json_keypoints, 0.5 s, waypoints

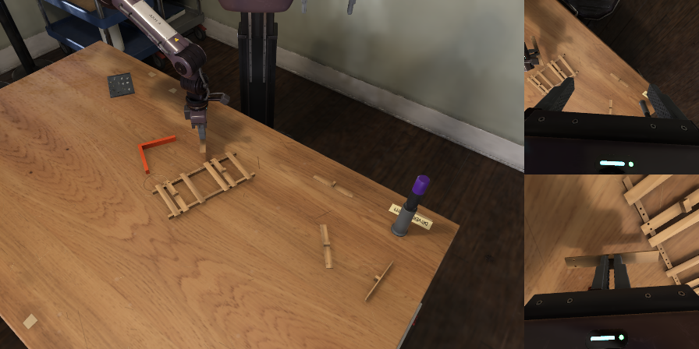R 452 -164 78, 0 0 -100, 99 12 0, 7. L 395 203 489, 0 0 -100, 0 100 0, 110. Base. Camera 1413 61 964, -66 -2 -75, -3 100 1
{"right": {"points": [452.3, -164.4, 198.5, 439.0, -165.5, 78.5, 465.4, -162.1, 78.5]}, "left": {"points": [395.2, 203.1, 608.9, 395.2, 267.9, 488.8, 395.1, 137.9, 489.0]}, "base": [0.0, 0.0, 0.000]}

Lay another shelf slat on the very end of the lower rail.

{"right": {"points": [521.8, -85.3, 191.1, 513.3, -90.1, 71.0, 530.7, -80.2, 71.1]}, "left": {"points": [395.2, 204.2, 607.4, 395.0, 268.9, 487.3, 394.9, 138.9, 487.6]}, "base": [0.1, 0.0, 0.000]}
